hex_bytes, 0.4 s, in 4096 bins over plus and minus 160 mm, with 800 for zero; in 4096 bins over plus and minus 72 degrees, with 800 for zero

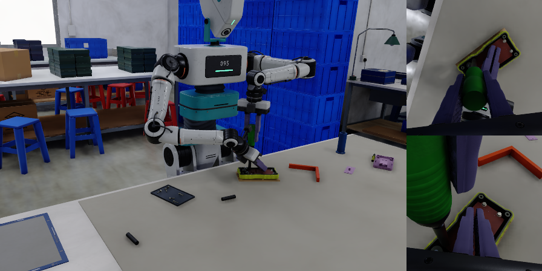R 280 602 1430, 62 66 42, 56 0 -83, 4. L 220 468 1437, 0 100 0, 90 0 -43, 32. Base. Camera 1401, 1 31 95, 100 -3 0

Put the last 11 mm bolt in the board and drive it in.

800800800800800800F1D80080482A800800800FFB800800800
